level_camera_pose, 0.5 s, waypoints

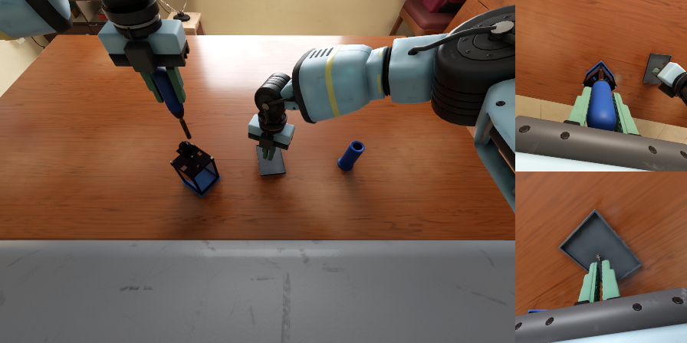R 32 506 348, -3 100 -7, 93 0 -38, 6. L -171 273 331, 0 100 0, 100 0 0, 31. Base. Head 0 60. Camera 1298, 0 87 50, 100 0 0
R508627337497600493593500462006 L457568333500600500600500500031 B500500500 E500500

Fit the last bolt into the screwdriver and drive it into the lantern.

R508630337497600493593500463008 L457568333500600500600500500000 E499499
